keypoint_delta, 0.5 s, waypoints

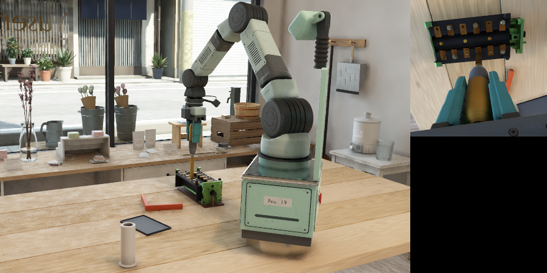R -31 392 1919, 0 100 -1, 52 0 -85, 30. Camera 623, 1 20 98, 100 -3 0

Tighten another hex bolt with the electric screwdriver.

R471478536505499493494500510
